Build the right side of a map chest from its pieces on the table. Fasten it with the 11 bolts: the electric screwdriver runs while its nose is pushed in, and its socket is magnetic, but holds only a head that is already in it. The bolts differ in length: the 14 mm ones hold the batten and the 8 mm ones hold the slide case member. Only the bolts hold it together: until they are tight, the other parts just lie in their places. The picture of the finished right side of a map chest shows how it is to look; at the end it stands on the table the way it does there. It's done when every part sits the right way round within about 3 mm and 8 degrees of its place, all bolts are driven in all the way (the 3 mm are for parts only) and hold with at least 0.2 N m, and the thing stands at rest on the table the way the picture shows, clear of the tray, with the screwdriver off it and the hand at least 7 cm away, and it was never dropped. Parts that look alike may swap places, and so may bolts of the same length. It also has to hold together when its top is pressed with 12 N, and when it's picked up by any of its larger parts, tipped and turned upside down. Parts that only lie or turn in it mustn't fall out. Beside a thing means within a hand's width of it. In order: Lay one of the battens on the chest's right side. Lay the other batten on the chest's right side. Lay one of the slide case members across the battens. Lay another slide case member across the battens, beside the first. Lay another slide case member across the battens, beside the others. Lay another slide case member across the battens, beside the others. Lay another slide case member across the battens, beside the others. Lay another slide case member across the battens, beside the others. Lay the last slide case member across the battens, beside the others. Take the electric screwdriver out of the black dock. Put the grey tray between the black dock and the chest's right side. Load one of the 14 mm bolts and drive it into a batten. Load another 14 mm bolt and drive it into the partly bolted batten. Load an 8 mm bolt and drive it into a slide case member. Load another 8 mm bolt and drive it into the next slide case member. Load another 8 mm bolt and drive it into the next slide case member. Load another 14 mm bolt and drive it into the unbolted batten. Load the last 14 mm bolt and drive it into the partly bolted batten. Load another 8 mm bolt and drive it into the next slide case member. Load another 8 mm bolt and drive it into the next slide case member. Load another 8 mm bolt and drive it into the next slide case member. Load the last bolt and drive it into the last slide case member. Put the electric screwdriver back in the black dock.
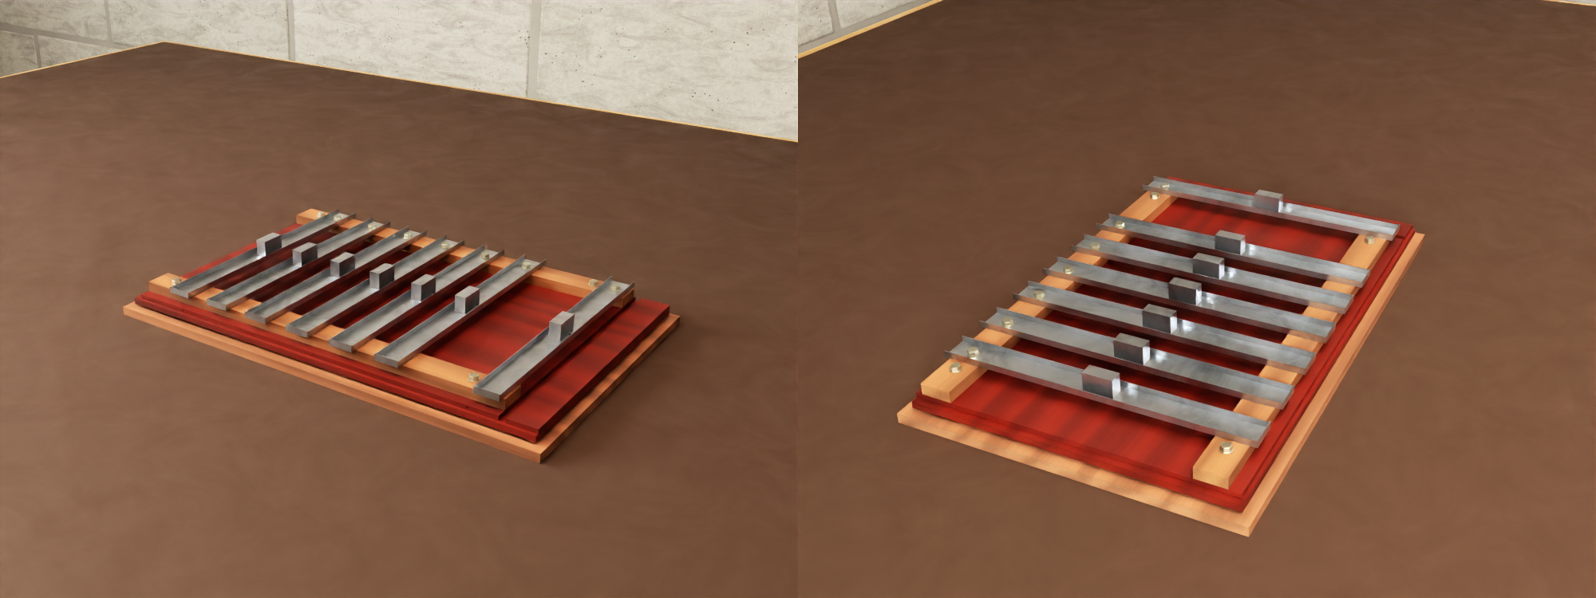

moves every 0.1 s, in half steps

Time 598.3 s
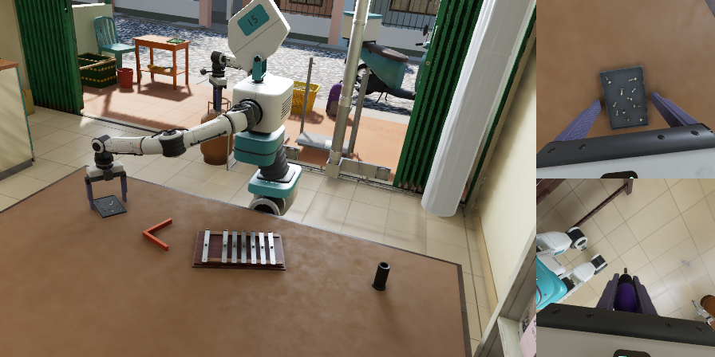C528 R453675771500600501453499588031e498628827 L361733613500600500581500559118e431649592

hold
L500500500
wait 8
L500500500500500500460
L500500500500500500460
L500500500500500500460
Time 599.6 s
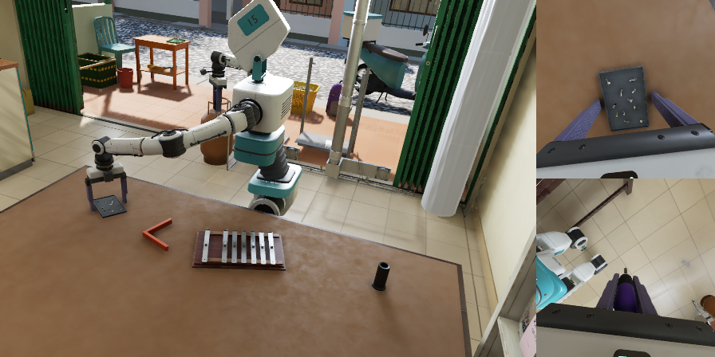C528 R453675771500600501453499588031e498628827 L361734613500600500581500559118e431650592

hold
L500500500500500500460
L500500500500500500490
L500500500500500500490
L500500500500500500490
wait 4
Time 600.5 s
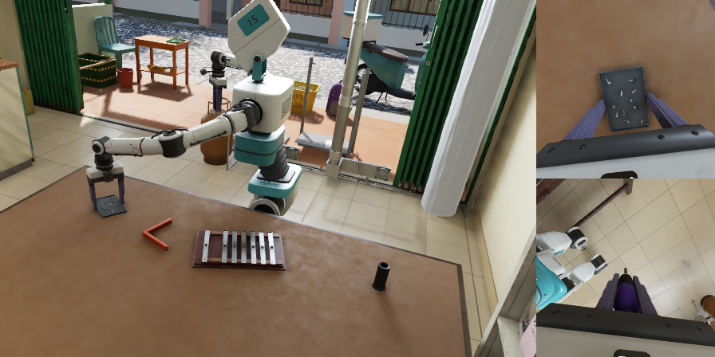C528 R453675771500600501453499588031e498628827 L361734613500600500581500559096e431650592

hold
hold
hold
hold
hold
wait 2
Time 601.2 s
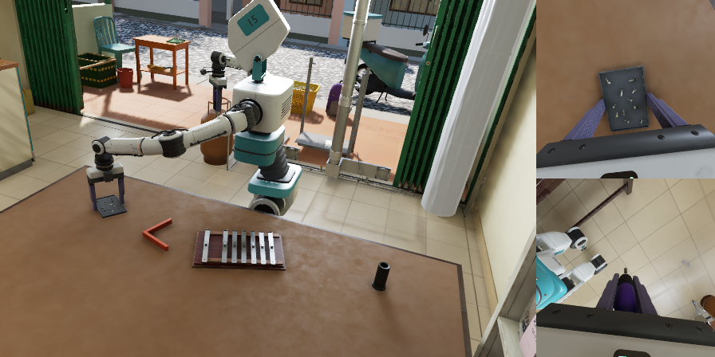C528 R453675771500600501453499588031e498628827 L361734613500600500581500559096e431650592

hold
hold
hold
hold
hold
hold
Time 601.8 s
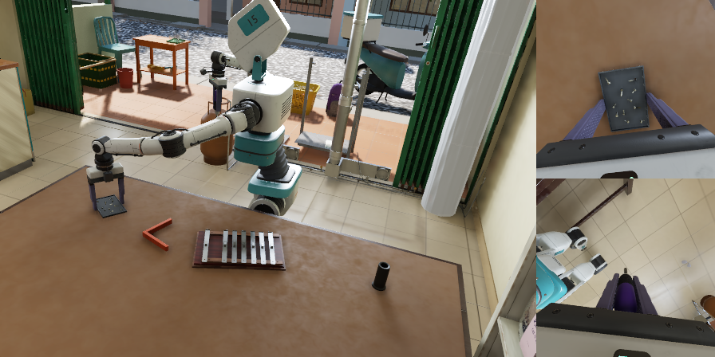C528 R453675771500600501453499588031e498628827 L361734613500600500581500559096e431650592

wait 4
L500498500
R499498496500502500500 L500486500
R498500491500504500500 L500472500
R499500490500506500500 L498458501
R499502490500508500500 L498448501
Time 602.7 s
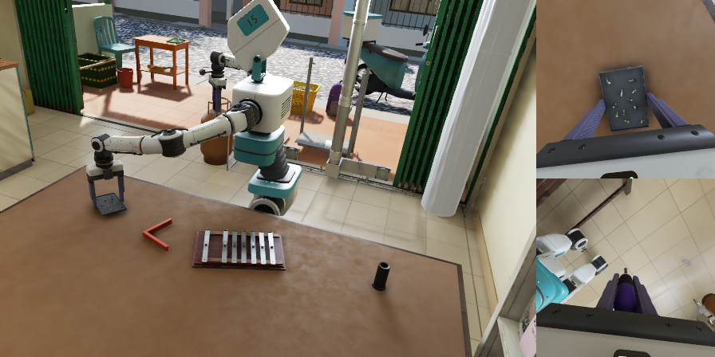C528 R453675769501600501455499589031e497628826 L361731613500600500581500559096e432648591

R498502491500508500500 L500448500
R496504490500508500500 L503452503
R497504487498508501500 L506452510500506500500
R498502486498510501500 L511452522500514500500
R498502486500510500500 L523464541500526500500
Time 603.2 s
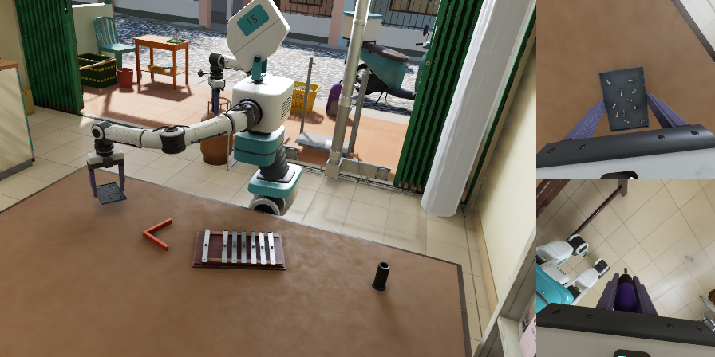C528 R451676766500600501463500593031e494628825 L362718615500600500584500555096e432644589

R496504483500510500500 L533480559500536500500
R496504483500512500500 L538488565500540500500
R497504484501512502500 L538490565500540500500
R496504483500510503500 L538492565502540499500
R496504483498510501500 L539492567502540499500e494494505
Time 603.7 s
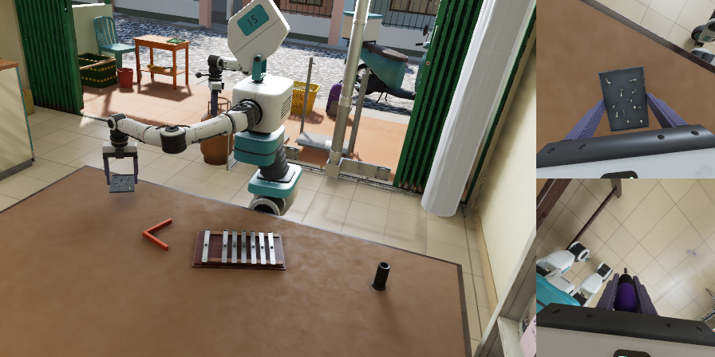C528 R450678761500600501473499596031e489627822 L372716632500600500598500521096e433644588

R497504484500510500500 L539490567500540500500
R497502484500510500500 L539490567500542500500
R497502484500512500500 L541490565502542499500
R497504484500512500500 L544490565502540499500
R496504483498510501500 L542490567500540500500
